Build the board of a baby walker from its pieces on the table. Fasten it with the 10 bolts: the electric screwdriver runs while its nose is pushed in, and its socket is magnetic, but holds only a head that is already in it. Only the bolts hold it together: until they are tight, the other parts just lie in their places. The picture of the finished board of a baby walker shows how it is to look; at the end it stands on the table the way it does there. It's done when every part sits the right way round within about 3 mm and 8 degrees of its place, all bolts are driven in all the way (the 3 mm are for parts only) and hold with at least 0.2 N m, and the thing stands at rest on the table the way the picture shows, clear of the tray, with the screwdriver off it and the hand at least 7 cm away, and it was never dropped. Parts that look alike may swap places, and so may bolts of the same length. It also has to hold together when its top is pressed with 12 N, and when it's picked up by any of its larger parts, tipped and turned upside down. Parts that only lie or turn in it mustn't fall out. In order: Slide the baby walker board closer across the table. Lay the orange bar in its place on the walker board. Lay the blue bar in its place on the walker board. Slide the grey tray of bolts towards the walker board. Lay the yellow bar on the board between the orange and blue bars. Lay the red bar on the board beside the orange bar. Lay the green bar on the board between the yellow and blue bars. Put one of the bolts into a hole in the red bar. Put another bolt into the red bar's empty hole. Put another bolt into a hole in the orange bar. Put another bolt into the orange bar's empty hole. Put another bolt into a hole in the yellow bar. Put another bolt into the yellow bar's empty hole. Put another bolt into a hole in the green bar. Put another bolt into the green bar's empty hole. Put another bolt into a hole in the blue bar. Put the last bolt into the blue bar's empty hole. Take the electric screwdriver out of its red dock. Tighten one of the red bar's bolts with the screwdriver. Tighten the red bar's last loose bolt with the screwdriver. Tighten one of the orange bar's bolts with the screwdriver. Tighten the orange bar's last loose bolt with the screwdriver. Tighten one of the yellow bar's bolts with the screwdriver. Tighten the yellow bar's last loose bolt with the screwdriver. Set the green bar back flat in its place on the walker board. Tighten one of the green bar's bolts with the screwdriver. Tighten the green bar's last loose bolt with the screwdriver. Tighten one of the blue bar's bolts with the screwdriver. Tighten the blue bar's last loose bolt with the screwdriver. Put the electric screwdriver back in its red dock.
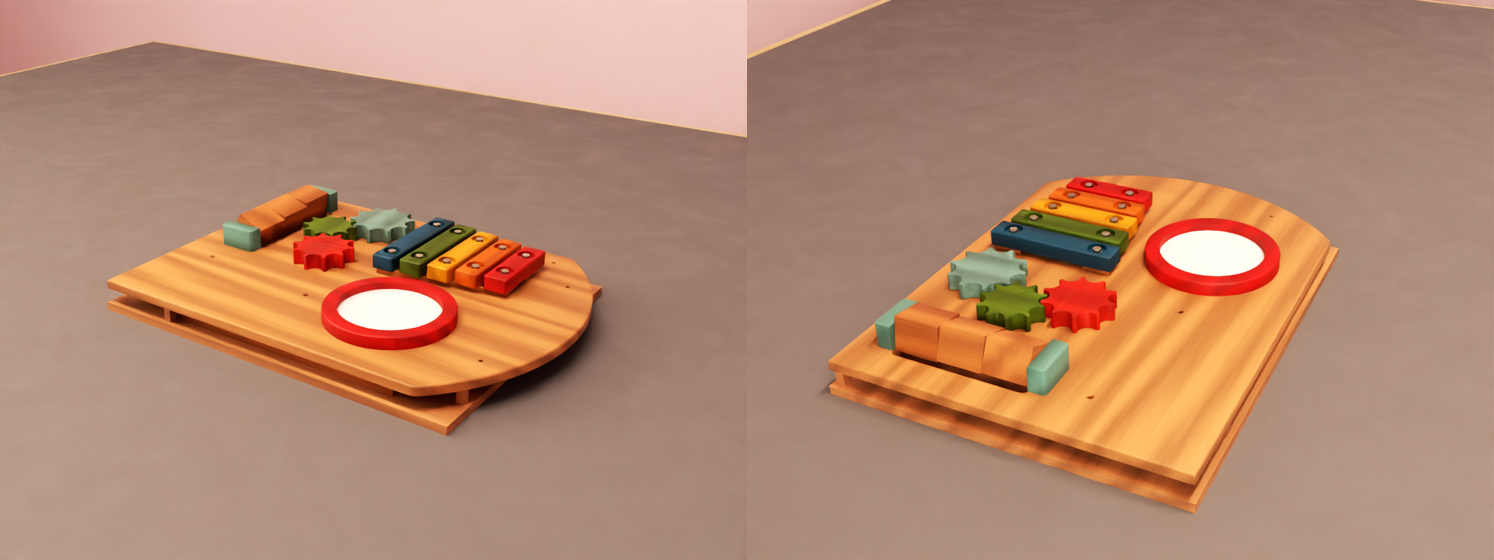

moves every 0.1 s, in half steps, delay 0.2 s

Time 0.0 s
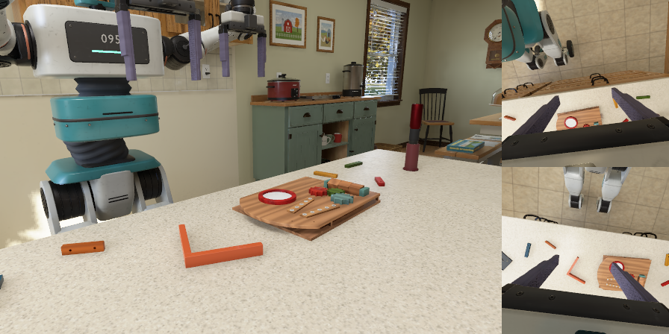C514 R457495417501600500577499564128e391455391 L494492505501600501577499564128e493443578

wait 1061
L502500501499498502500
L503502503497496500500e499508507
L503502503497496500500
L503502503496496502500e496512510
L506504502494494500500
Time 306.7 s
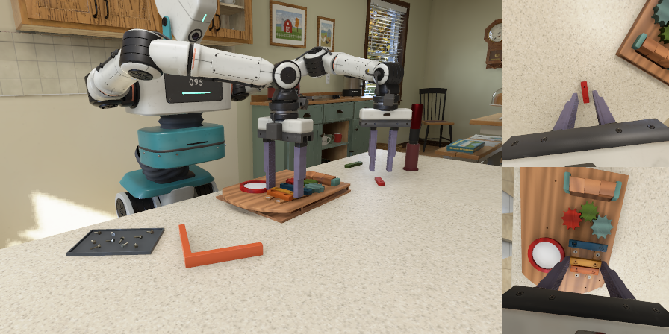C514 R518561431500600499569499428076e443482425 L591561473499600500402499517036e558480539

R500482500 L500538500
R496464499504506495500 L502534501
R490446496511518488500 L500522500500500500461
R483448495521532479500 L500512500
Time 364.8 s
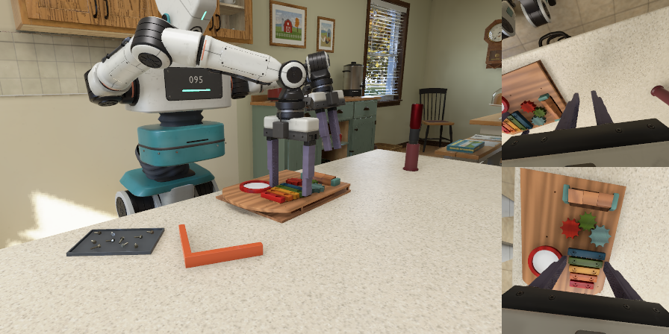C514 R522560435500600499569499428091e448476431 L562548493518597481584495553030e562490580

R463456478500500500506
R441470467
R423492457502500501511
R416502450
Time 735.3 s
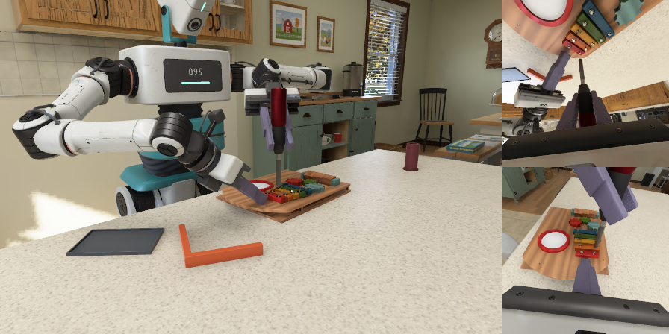C514 R505561420560564548563499423000e393521411 L514531415508559419600499510030e556495528

hold
hold
hold
hold
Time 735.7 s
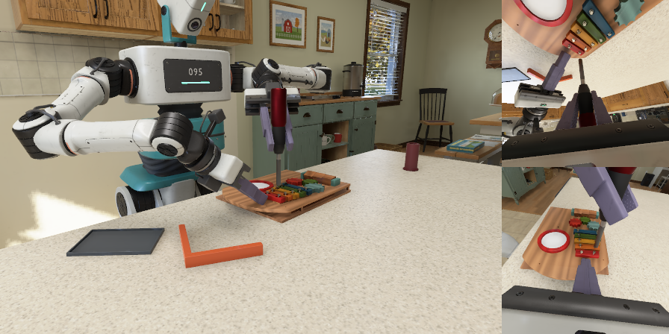C514 R505561420560564548563499423000e393521411 L514531415508559419600499510030e556495528

hold
hold
hold
hold
hold
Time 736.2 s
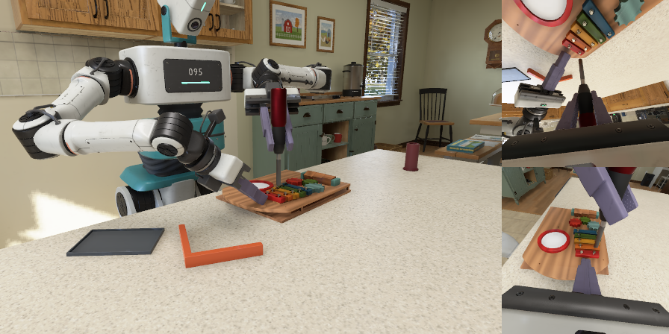C514 R505561420560564548563499423000e393521411 L514531415508559419600499510030e556495528

hold
hold
hold
hold
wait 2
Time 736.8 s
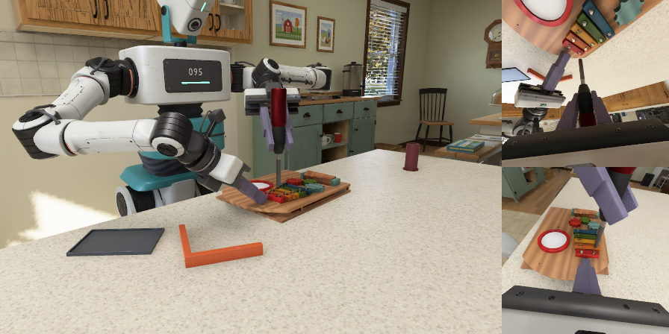C514 R505561420560564548563499423000e393521411 L514531415508559419600499510030e556495528

hold
hold
hold
hold
hold
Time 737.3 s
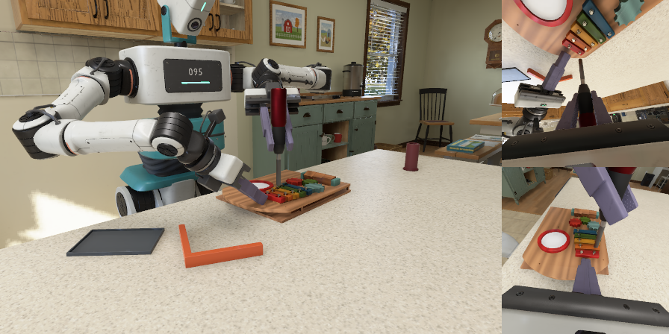C514 R505561420560564548563499423000e393521411 L514531415508559419600499510030e556495528

hold
hold
hold
hold
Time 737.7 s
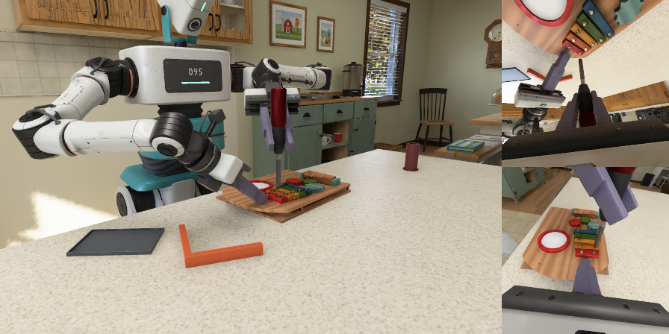C514 R505561420560564548563499423000e393521411 L514531415508559419600499510030e556495528

hold
hold
hold
hold
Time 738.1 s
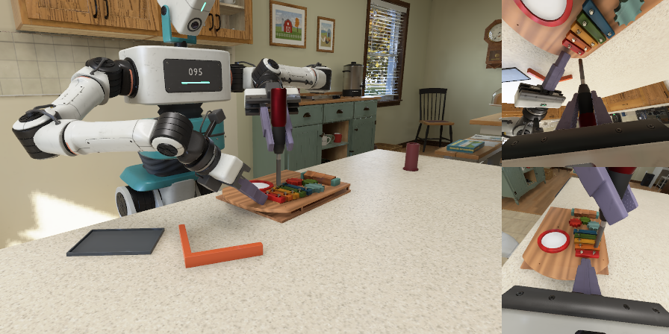C514 R505561420560564548563499423000e393521411 L514531415508559419600499510030e556495528

hold
hold
hold
hold
hold
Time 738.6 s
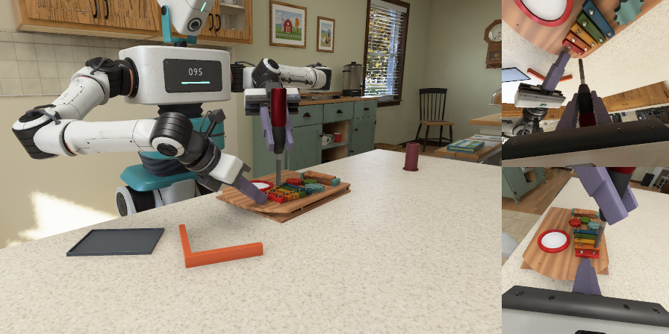C514 R505561420560564548563499423000e393521411 L514531415508559419600499510030e556495528

hold
hold
hold
hold
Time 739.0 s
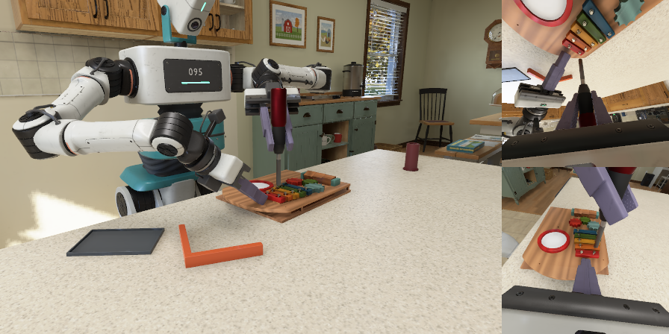C514 R505561420560564548563499423000e393521411 L514531415508559419600499510030e556495528

hold
hold
hold
hold
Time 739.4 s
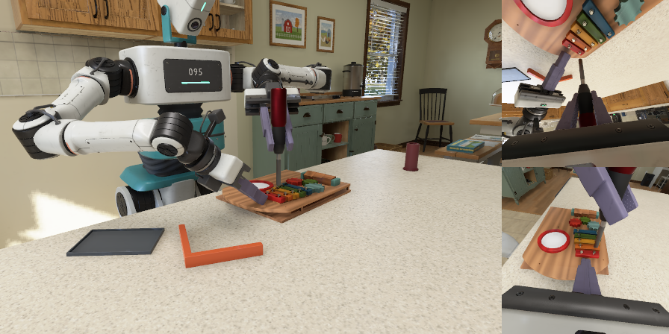C514 R505561420560564548563499423000e393521411 L514531415508559419600499510030e556495528

hold
hold
hold
hold
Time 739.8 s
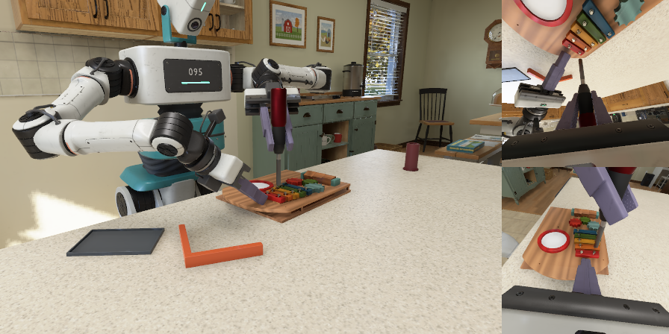C514 R505561420560564548563499423000e393521411 L514531415508559419600499510030e556495528

hold
hold
hold
hold
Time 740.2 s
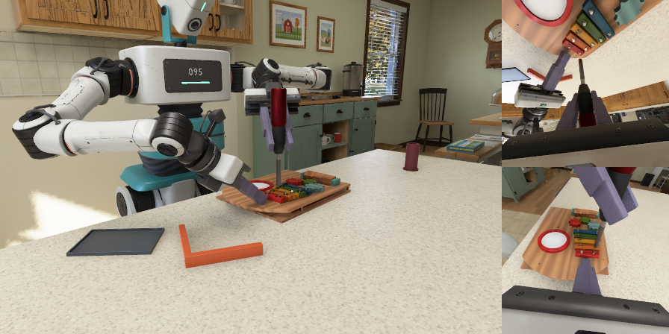C514 R505561420560564548563499423000e393521411 L514531415508559419600499510030e556495528

hold
hold
hold
hold
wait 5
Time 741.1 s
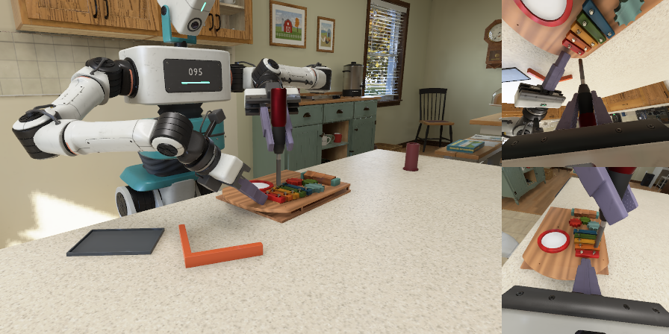C514 R505561420560564548563499423000e393521411 L514531415508559419600499510030e556495528

hold
hold
hold
hold
hold
